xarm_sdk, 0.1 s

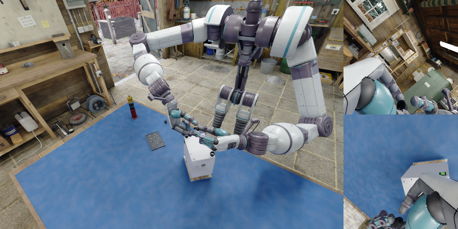R 590 -4 340, 1 100 -1, 16 -2 -99, 19, tips 21 30 153, 23 85 155, 9 54 87. L 591 23 338, 1 -100 0, -99 -1 -16, 7, tips 22 -38 153, 24 -76 155, 9 -56 78. Base. Camera 1039 244 843, -60 -49 -64, -60 80 -5
right.set_servo_cartesian([590.2, -4.3, 339.7, -90.9, -9.4, -0.6])
right.set_gripper_position(135)
right.move_thumb(21.4, 30.2, 153.1)
right.move_index(22.8, 84.6, 154.5)
right.move_middle(8.7, 54.5, 87.1)
left.set_servo_cartesian([591.0, 23.1, 338.1, -89.9, -80.5, -179.7])
left.set_gripper_position(53)
left.move_thumb(22.1, -38.1, 152.8)
left.move_index(23.7, -75.9, 154.5)
left.move_middle(9.1, -55.9, 78.5)
base.move(0.0, 0.0, 0.0)

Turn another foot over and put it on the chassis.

right.set_servo_cartesian([589.4, -12.4, 339.7, -90.9, -9.4, -0.6])
right.set_gripper_position(140)
right.move_thumb(20.9, 30.2, 153.2)
right.move_index(22.9, 84.3, 154.5)
right.move_middle(8.7, 54.5, 90.1)
left.set_servo_cartesian([589.6, 30.1, 338.0, -92.4, -80.2, -177.8])
left.set_gripper_position(0)
left.move_thumb(23.2, -48.6, 150.0)
left.move_index(25.5, -66.0, 151.8)
left.move_middle(9.1, -55.9, 78.4)
base.move(-0.1, 0.0, 0.0)
